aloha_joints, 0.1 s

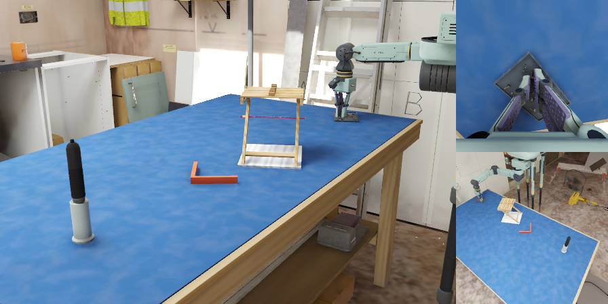R joints 83 93 -93 92 -87 86 -67, 665 -335 27, 0 0 -100, 97 -25 0, 6. Torso joints 617. Base. Camera -122 1554 529, 56 -77 -32, -81 -58 -1
[1.453, 1.623, -1.628, 1.606, -1.526, 1.506, -1.167, 0.05, 0.617, 0.000, 0.000, 0.000]

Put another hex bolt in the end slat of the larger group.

[1.446, 1.652, -1.604, 1.637, -1.493, 1.538, -1.092, 0.00, 0.618, 0.000, 0.000, 0.000]
